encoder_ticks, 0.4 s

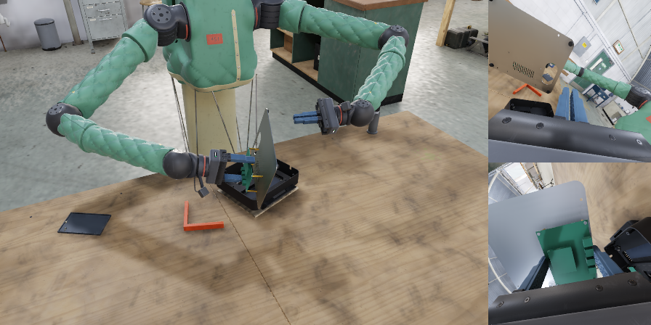R joints 50 55 -60 101 -42 37 32, 810 -182 226, 26 94 -21, -31 -12 -94, 79. L joints 81 46 -94 99 0 51 -73, 741 24 318, -26 -97 0, -83 23 50, 5. Torso joints 696. Camera 1693 -549 913, -76 31 -57, 39 92 -2
2622,2679,1368,3197,1573,2464,2410,79,2965,2568,974,3176,2044,2631,1218,5,696

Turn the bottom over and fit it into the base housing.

2572,2635,1404,3222,1672,2408,2448,69,2958,2504,988,3135,2036,2605,1228,7,700
